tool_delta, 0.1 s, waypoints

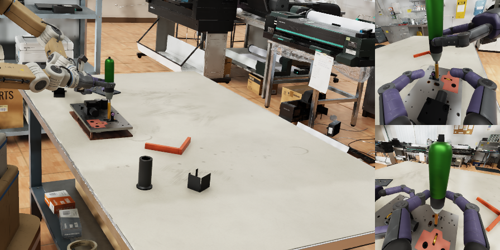R -245 512 1868, 68 21 70, 72 -1 -70, 27, tips 0 -21 145, 0 22 146. L -285 559 1913, 70 18 -69, -70 0 -71, 47, tips 0 32 130, 0 -32 131. Base. Camera 1457, 3 33 94, 100 -8 0

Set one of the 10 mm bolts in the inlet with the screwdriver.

R504499498500500500486t500528487i500461480 L500500500500500500501t500500500i500500500 B500501499
